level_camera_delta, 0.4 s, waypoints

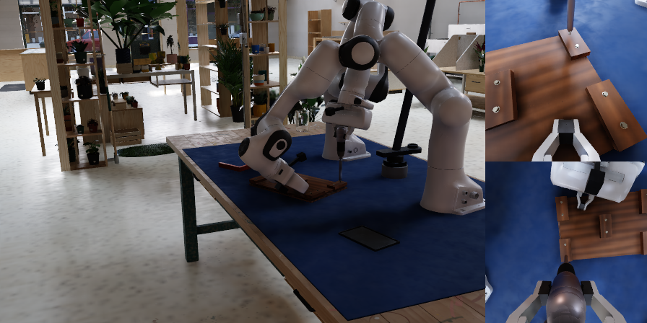R 346 404 1821, -28 93 -22, -62 0 78, 34. L 187 579 1759, 70 64 31, 41 0 -91, 0. Camera 610, -1 26 97, 100 3 0

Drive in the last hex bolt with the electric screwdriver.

R501504501500499500466 L501504499500501500501
